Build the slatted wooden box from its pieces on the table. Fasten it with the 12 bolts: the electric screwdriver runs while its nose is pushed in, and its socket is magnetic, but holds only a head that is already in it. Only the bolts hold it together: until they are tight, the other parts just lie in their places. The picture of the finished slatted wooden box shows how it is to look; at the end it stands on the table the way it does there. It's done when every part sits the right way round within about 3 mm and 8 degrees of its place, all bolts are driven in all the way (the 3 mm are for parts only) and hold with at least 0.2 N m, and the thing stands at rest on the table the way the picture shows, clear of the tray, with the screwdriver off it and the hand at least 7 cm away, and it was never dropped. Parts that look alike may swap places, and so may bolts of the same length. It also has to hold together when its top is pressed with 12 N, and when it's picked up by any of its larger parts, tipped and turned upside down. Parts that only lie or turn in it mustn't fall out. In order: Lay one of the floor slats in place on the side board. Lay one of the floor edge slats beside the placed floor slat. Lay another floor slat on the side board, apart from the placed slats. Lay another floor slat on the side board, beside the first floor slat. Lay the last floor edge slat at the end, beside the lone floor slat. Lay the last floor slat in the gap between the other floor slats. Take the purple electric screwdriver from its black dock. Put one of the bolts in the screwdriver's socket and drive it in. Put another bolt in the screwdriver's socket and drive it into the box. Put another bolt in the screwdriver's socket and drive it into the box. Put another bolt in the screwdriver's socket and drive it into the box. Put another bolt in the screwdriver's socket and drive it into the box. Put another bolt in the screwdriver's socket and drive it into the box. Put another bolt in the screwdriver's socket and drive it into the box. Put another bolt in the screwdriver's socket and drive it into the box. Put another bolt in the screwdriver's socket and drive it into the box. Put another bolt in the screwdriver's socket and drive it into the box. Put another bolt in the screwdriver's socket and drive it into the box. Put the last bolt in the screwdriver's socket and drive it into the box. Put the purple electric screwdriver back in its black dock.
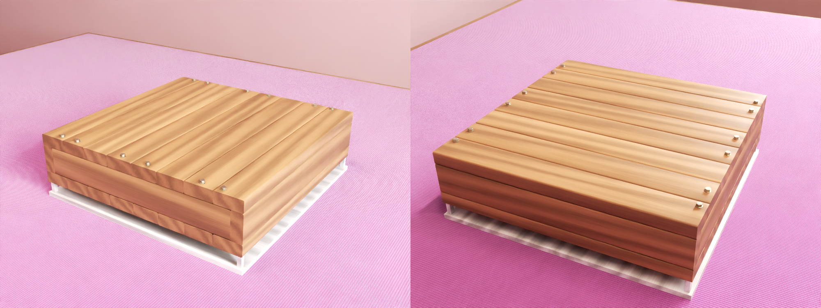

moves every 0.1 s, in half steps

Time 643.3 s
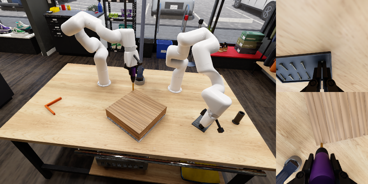C539 R494637474512598484420500439036e388569525 L613697405490598515419500442002e581573471

R496518504
R496516502
hold
R496514502
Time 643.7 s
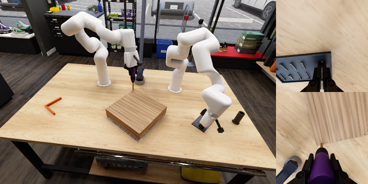C539 R494637474513598484420500439036e388569525 L613697405490598515419500442002e581573471

hold
hold
R496514502
hold
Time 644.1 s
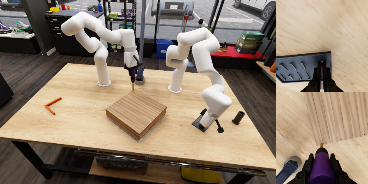C539 R494638474513598483420500439036e388569525 L613697405490598515419500442002e581573471

hold
hold
hold
hold
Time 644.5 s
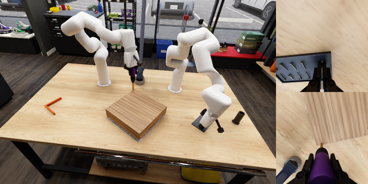C539 R494638474513598484420500439036e388569525 L613697405490598515419500442002e581573471

hold
hold
hold
hold
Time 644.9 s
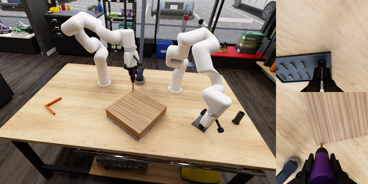C539 R494638474513598484420500439036e388569525 L613697405490598515419500442002e581573471

hold
hold
hold
hold
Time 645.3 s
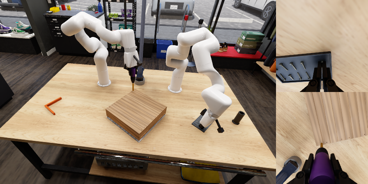C539 R494638474513598483420500439036e388569525 L613697405490598515419500442002e581573471

hold
hold
L502500498
L504500496498500498500
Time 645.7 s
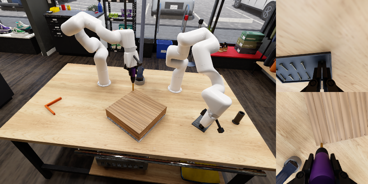C539 R494638474513598483420500439036e388569525 L613697405490598515419500442002e581573471

R496512502 L503500494494500497500
L504500496489500493500
R496512502 L504502498485500490500
L502506502483500488500
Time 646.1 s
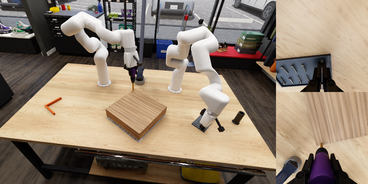C539 R493638474513598483420500439036e388569526 L614697404496600506419500442002e580571474

R498514504 L498508502485500488500
L496510502491500493500
R498514502 L496510502
L496508502500500500500
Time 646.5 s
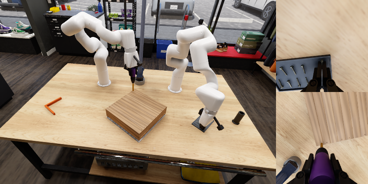C539 R494639474513598483421500439036e388569526 L614697403500600500419500442002e580570476

L496506502
L496500502
R498514502 L492490505500506504500
L481474508497514510500
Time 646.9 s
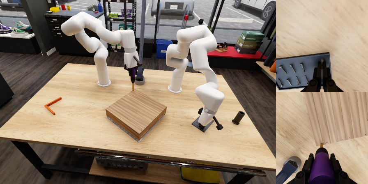C539 R494639474513598484420500439036e388569525 L612696404499600500417499444002e580569477

R498514502 L467460509494522519500
L445460516491534529500
L430462521486546536500
R496514502 L420464526480552540500
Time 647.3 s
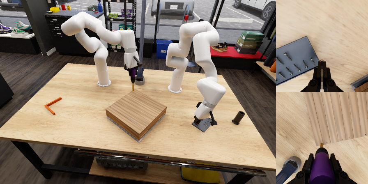C539 R494639474512598484420500439036e389569525 L601688408477597494408476469002e586564487

L414464525477556545500
R496516502 L410464522473556545500
L407464518467554546500
L407466516463550546500
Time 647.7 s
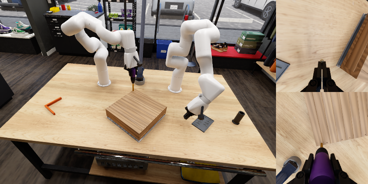C539 R494639474513598484421500439036e388569525 L582681412446583491416447513002e589562495

R496518504 L409466518458546545500
L410464520452544545500
L412464523450540543500
L414466527446536542500
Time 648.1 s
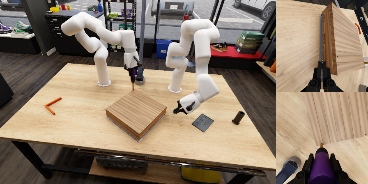C539 R494639474513598483420500439036e389569526 L563673417420559488445437556002e590562496

L414464527444532542500
L414462525442528542500
L410464522440524542500
R496518502 L409468516446516540500
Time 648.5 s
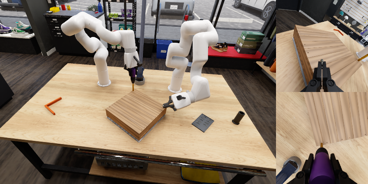C539 R494639474513598483420500439036e388569526 L545666421405528486475456586002e589563493

L413474511455512535500
L422480508468508525500
L442486504482504516500
L458494502493502509500
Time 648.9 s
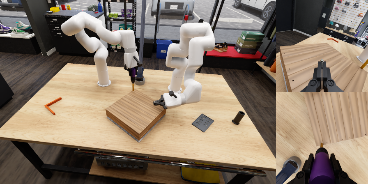C539 R494639474513598483420500439036e389569526 L532662422401511487485471594002e586565486

L472500501
hold
L496500500
hold
hold
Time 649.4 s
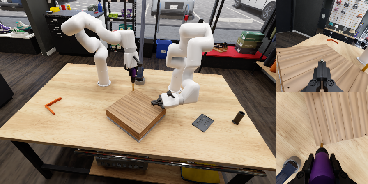C539 R494639474513598484420500439036e389569526 L528662423401509488485471595002e585565486

hold
hold
hold
hold
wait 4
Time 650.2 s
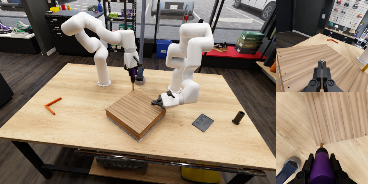C539 R494639474513598484420500439036e389569526 L528662423401509488485471595002e585565486

hold
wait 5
R496512502
R496506502
R498494500
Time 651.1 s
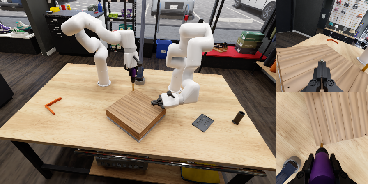C539 R494639474513598483420500439036e388569526 L528662423401509487485471595002e585565486

R500478498
R507466485498496504500
R517450468497492506500e529486485
R531452449495486507500
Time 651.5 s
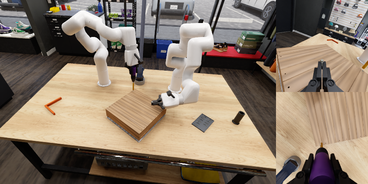C539 R495633471511598483422498437036e391568525 L528662423401509487485471595002e585565486

R539458432495482507500
R544458419495478507500
R547458415497474506500
R551458412498468504500
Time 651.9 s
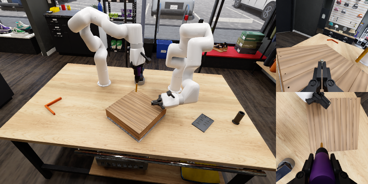C539 R504625455509598482433492426036e407562521 L528662423401509487485471595002e585565486

R557458410502464502500
R555458408504464500500
R555456408506464495500
R553462414505466493500
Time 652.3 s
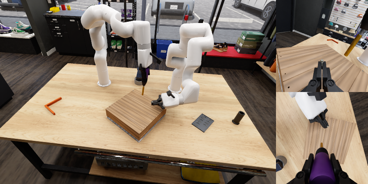C539 R515616436512599488455494411036e434561520 L528662423401509487485471595002e585565486

R549474427503470492500
R538490442503478494500
R525502455504486496500
R515508472e535518484
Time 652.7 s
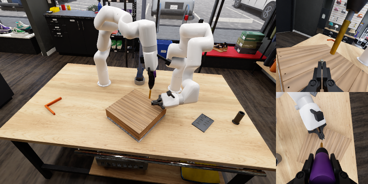C539 R523614425517598493470498405036e453567515 L528662423401509487485471595002e585565486

R508506485500498498500
hold
hold
R498498500
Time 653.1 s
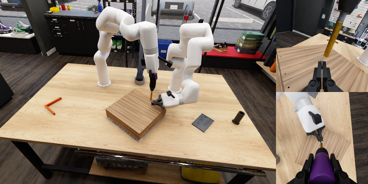C539 R525615422518598493471499404036e456569514 L528662423401509487485471595002e585565486

hold
hold
hold
R500498500
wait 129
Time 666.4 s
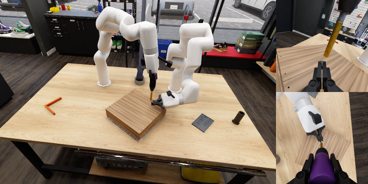C539 R525615422518598493471499404036e456569514 L528662423401509488485471595002e585565486

hold
hold
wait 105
R506500497500512500500
R515504494500526500500
